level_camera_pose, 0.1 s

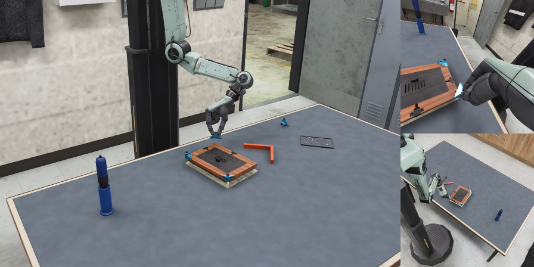R 76 747 1536, -1 93 -35, -100 1 6, 0, tips 20 42 149, 21 70 150, 9 54 76, -13 52 68. Base. Camera 836, 0 44 90, 100 -1 0
R519687634499593465400501506000t500500500i500500500m500500500r500500500 B500500500

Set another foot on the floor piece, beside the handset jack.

R519691633497593463400500507000t501507498i501492497
